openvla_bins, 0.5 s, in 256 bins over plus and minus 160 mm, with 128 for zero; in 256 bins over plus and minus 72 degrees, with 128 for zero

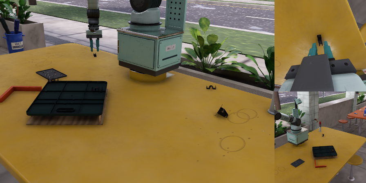R -268 -266 1723, 0 95 31, 97 -8 24, 26. Camera 479, 2 -92 -39

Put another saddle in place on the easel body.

128 148 135 128 128 128 71
